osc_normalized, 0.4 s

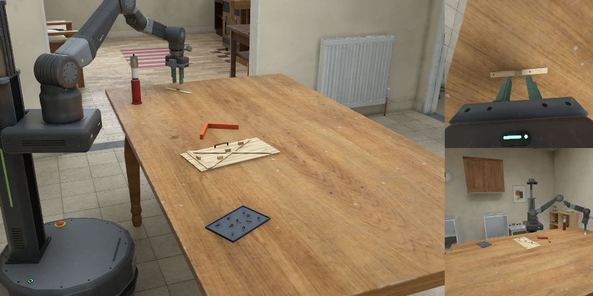R 449 589 813, 0 1 -100, 82 -58 0, 31. Base. Camera 584 -1675 1420, 3 92 -39, 100 -4 0

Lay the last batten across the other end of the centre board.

[0.003, 0.012, -0.166, 0.000, 0.000, 0.000, 0.43, 0.000, 0.000, 0.000]
